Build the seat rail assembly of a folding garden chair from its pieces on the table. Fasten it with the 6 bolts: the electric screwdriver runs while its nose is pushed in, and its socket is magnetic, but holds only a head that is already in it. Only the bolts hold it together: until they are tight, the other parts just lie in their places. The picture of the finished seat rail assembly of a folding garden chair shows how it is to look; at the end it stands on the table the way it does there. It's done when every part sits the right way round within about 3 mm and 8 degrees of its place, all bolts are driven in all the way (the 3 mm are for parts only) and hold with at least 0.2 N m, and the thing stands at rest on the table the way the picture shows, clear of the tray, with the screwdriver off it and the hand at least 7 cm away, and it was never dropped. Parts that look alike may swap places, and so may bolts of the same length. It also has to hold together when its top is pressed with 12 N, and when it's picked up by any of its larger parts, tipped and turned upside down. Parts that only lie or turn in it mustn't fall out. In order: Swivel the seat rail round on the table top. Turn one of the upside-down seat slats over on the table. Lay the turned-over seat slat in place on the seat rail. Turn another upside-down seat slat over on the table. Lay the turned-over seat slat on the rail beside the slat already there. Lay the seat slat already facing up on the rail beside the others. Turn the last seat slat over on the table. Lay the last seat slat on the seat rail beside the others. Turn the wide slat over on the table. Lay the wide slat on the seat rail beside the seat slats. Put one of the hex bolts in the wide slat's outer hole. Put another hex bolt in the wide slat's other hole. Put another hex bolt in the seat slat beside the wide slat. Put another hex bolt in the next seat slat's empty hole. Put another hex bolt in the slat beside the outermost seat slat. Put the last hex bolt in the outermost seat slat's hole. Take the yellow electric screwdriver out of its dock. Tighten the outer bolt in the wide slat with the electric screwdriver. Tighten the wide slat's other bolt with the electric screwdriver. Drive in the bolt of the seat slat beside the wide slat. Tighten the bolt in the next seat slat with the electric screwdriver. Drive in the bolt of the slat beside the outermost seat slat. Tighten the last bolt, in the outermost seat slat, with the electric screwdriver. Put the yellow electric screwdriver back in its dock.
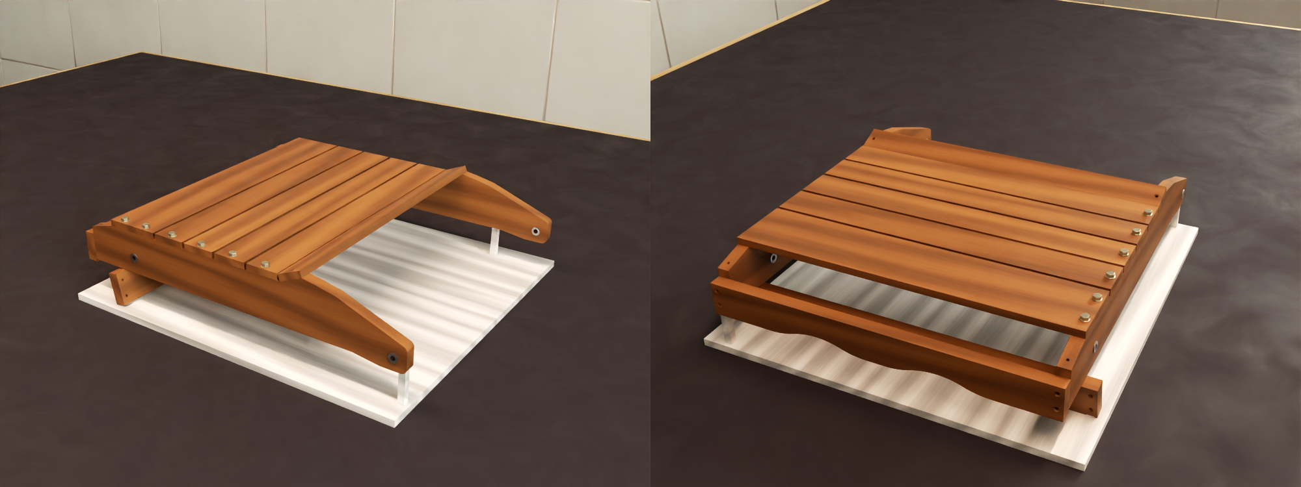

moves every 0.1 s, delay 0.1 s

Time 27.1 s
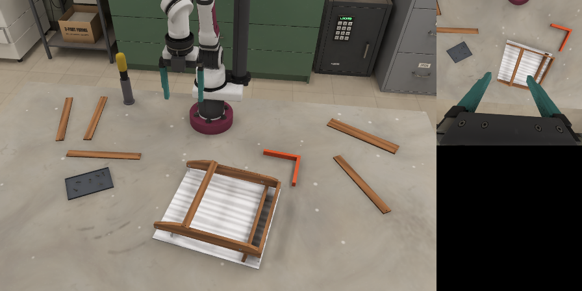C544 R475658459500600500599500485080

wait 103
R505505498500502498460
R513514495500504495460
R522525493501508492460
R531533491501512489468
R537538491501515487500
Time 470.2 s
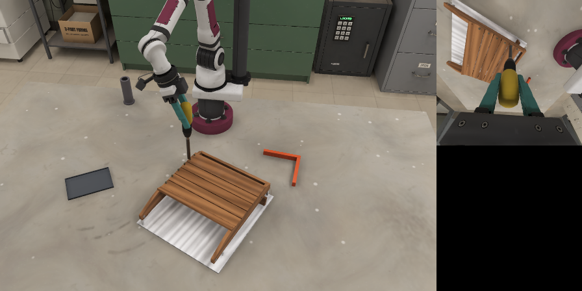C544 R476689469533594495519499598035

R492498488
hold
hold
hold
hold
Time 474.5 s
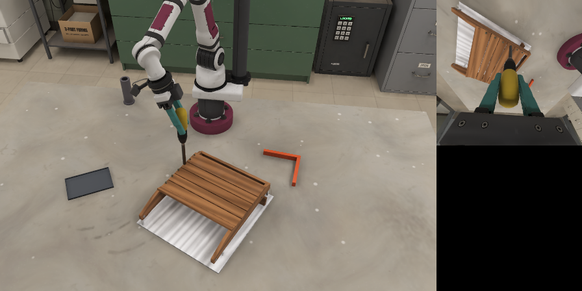C544 R473691465533594494519499598035

hold
hold
hold
hold
hold
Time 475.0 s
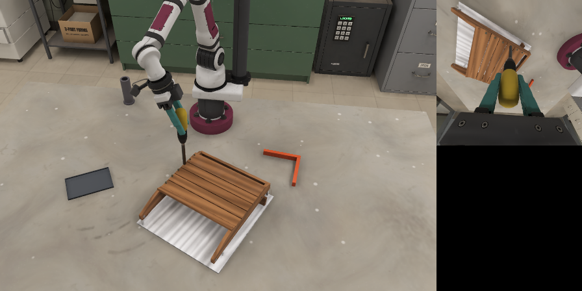C544 R473691465533594494519499598035

hold
R500503500
hold
hold
hold
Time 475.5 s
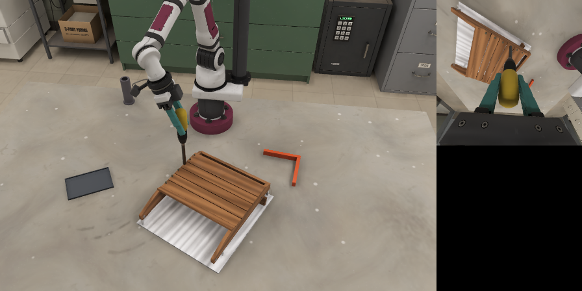C544 R473691465533594494519499598035

hold
hold
R501503500
hold
hold
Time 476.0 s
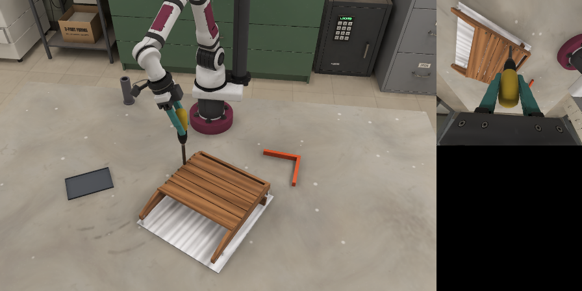C544 R473692465532594494519499598035

hold
hold
hold
hold
hold
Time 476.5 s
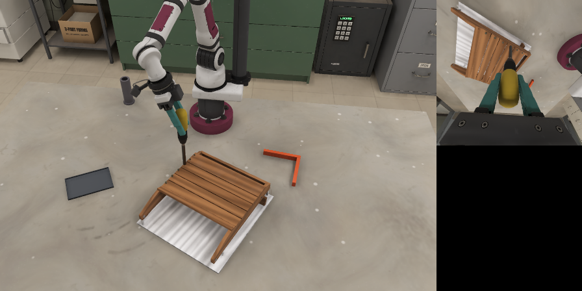C544 R473692465532594494519499598035

hold
R500503500
hold
R500502500
hold
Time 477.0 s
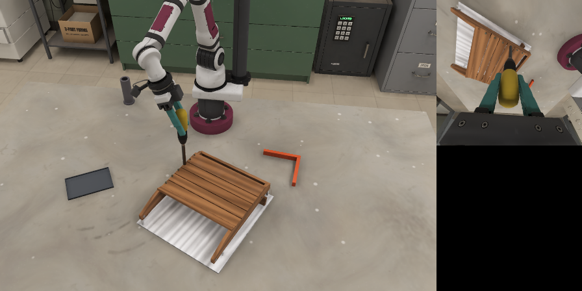C544 R473692465532594494519499598035

hold
hold
hold
R500503500
hold
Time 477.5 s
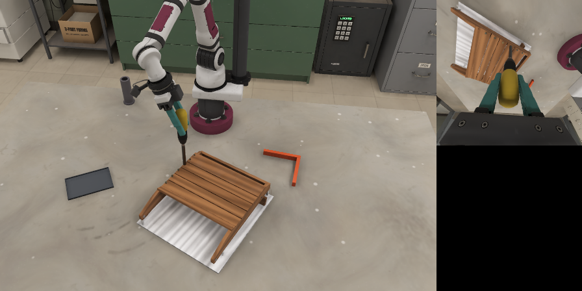C544 R473692465533594494519499598035

R500502500
hold
hold
hold
hold
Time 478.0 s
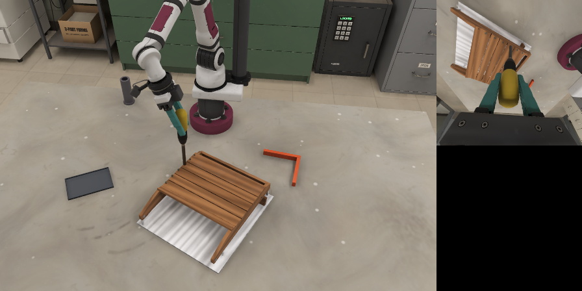C544 R473692465533594494519499598035

R500503500
hold
hold
hold
hold
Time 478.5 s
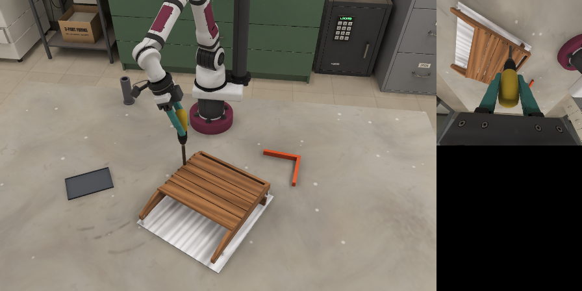C544 R473692465533594494519499598035

hold
hold
hold
hold
R500503500
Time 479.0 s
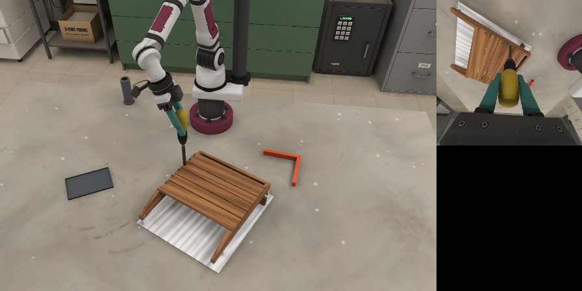C544 R473692465533594494519499598035

hold
R500503500
hold
R500503500
hold
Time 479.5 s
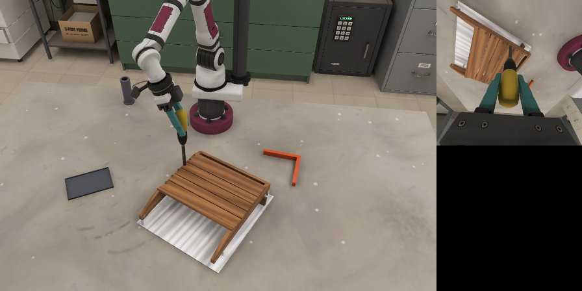C544 R473693465533594495519499598035

hold
R501503500
hold
hold
R500503500
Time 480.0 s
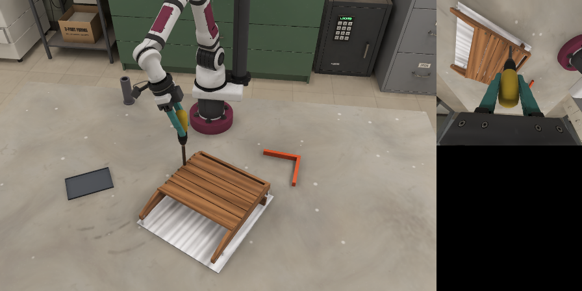C544 R473693465532594494519499598035

hold
hold
hold
hold
hold
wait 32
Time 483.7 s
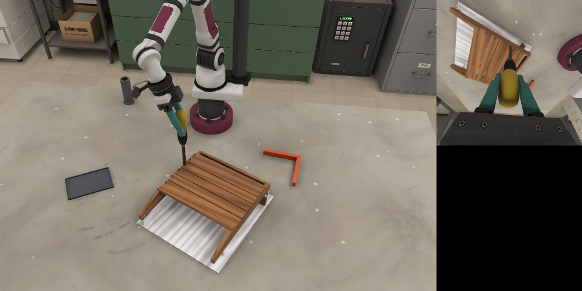C544 R473693465533594494519499598035

hold
hold
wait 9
R500501501500498500500
R500498501500495500500
R500496501500495500500
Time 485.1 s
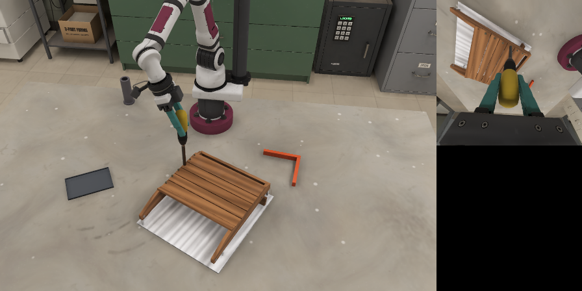C544 R473693465533594495518499598035

R500494500
R498491496
R494492491
R491495486
R488497483
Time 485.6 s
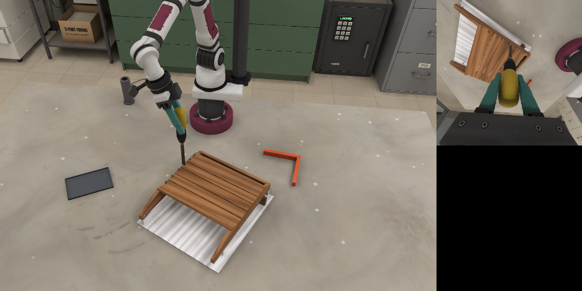C544 R472690463533594496514499599035

R491498487
hold
R499499499
hold
hold
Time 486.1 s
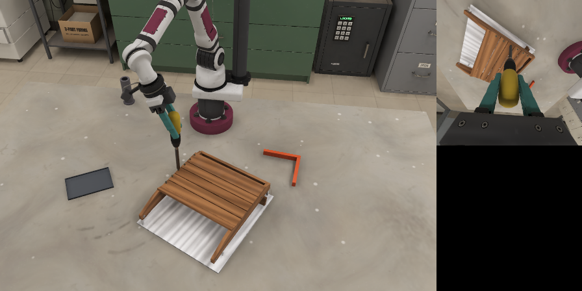C544 R469689458533594496514499599035

hold
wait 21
R500502500
R501504501
R501503501
R500502500
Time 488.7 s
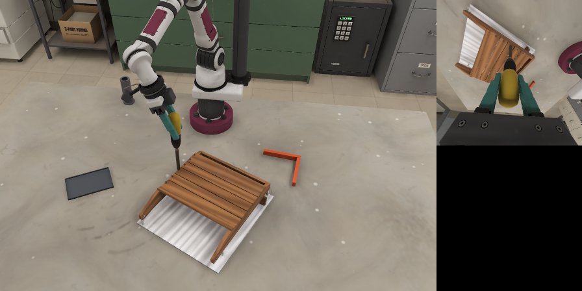C544 R469690458533594496514499599035

R500503500
R500504500
R500504500
hold
R501503500500500499500
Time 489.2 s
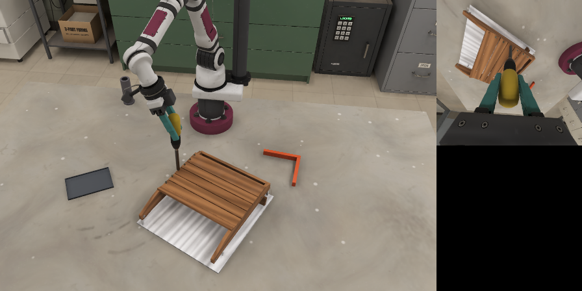C544 R469691458533594496514499599035

R500503500
hold
hold
hold
hold
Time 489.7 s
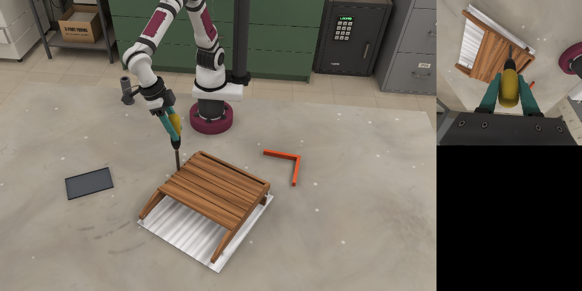C544 R469691458533594496514499599035

hold
hold
hold
hold
hold
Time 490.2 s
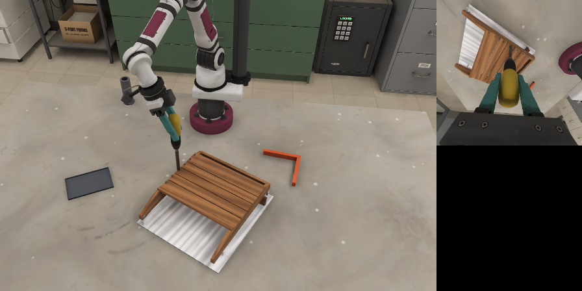C544 R469691458533594496514499599035

R500503500
hold
R501502500
hold
hold
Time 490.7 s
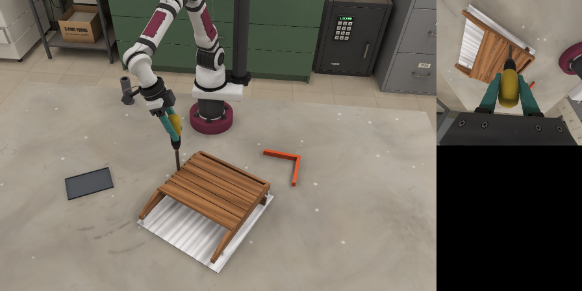C544 R469691458533594496514499599035

R500502500
hold
hold
hold
R501503500
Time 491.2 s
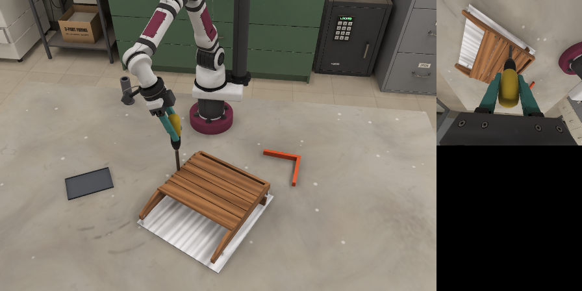C544 R469691458533594496514499599035

hold
hold
hold
hold
hold
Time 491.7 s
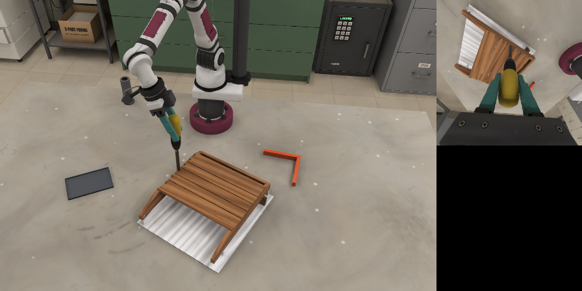C544 R469692458533594496514499599035

R500503500
hold
hold
hold
hold
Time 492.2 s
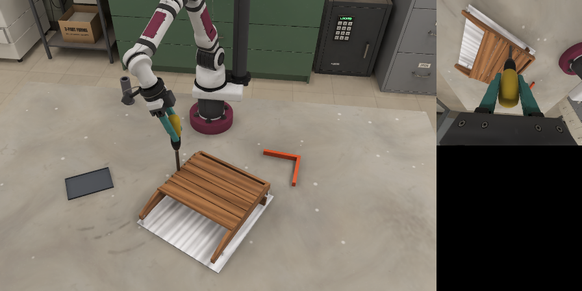C544 R469692458533594496514499599035

R501503500
hold
hold
hold
hold
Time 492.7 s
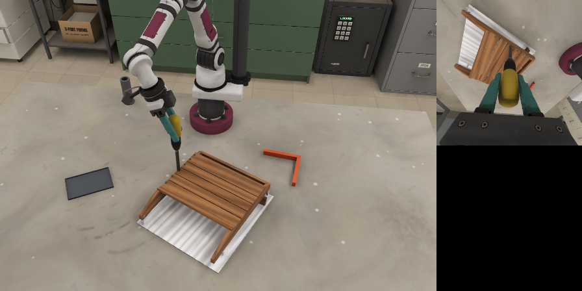C544 R469692458533594496514499599035

hold
hold
R500503500
hold
hold
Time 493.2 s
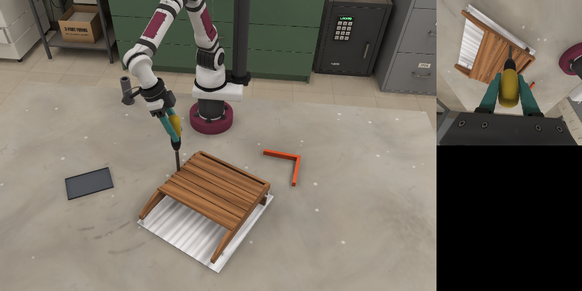C544 R469692458533594496514499599035

hold
hold
hold
hold
hold
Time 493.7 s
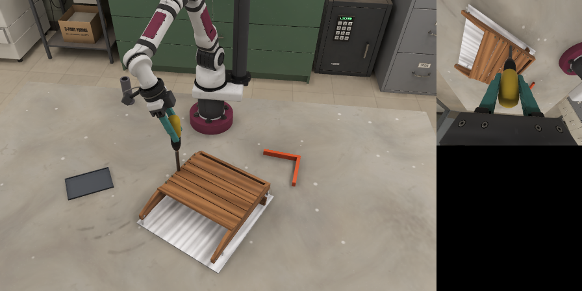C544 R469692458533594496514499599035

hold
hold
R501503500
hold
R500503500
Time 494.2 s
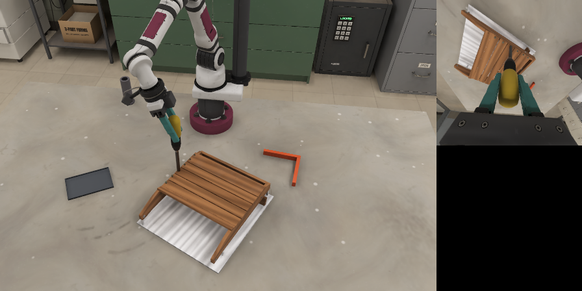C544 R469693458533594496514499599035

hold
hold
R501503500
hold
hold
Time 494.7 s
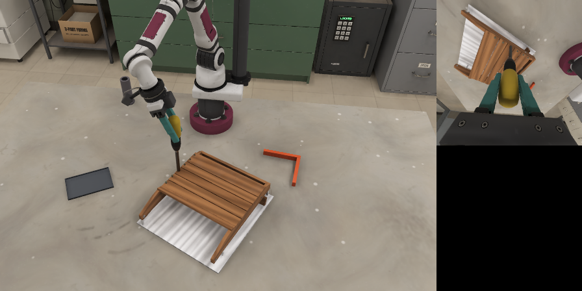C544 R469693458533594496514499599035

R500503500
hold
hold
R501503500
hold
hold
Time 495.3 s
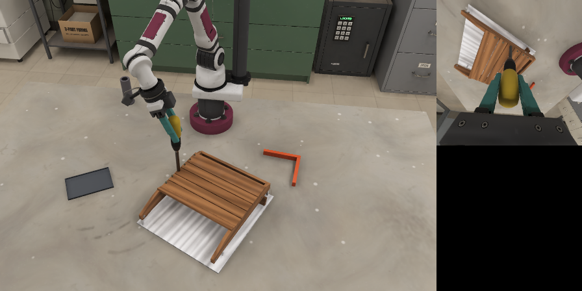C544 R469693458533594496514499599035

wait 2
R500501500500498500500
R500499501500495500500
R500496501500495500500
R500494500
R498492496
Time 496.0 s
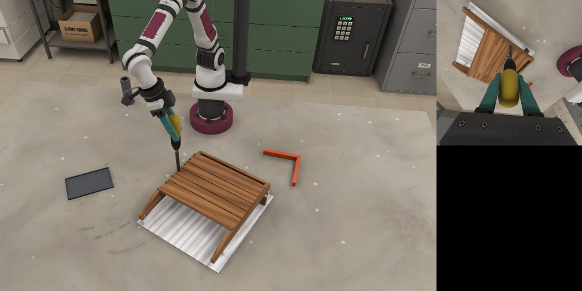C544 R469692459533594498509499600035

R494492491
R491494486
R488496483
R491498488
R496500495
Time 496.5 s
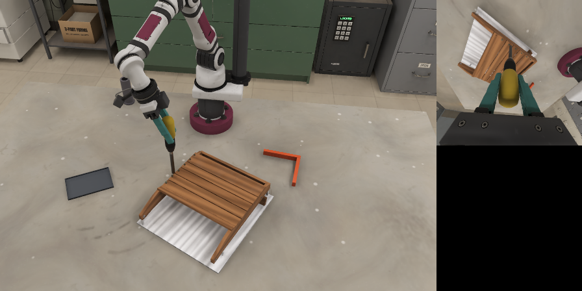C544 R465689452533594499508498600035

hold
R500499500
hold
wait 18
R500501500
R501503500
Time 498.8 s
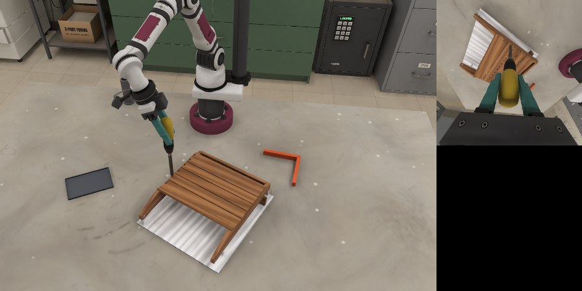C544 R464689452533594498508499600035

R501504500
R500503500
R500503500
R500504500
R500504500
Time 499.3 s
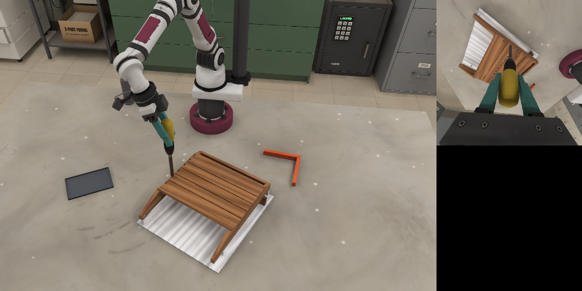C544 R465690452533594498508499600035

R500504500
hold
hold
hold
hold
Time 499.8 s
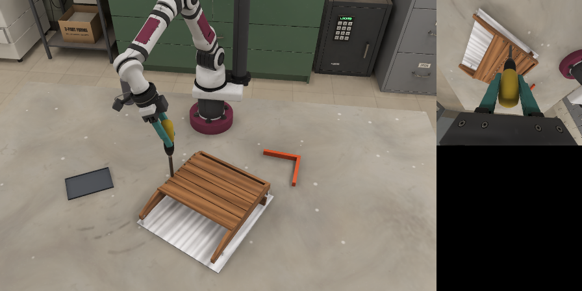C544 R464691452533594498508499600035

hold
R500503500
hold
hold
hold
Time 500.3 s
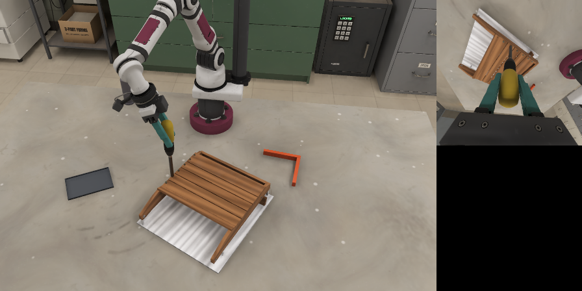C544 R464691452533594498508499600035

hold
hold
hold
hold
hold
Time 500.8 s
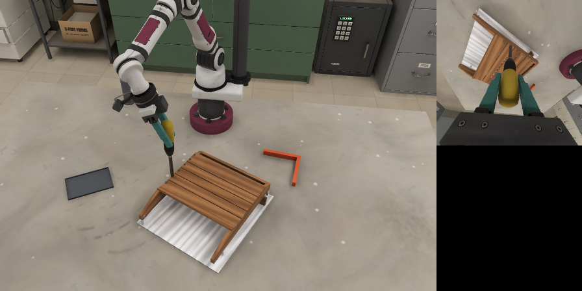C544 R464691452533594498508499600035

R500503500
hold
hold
hold
hold
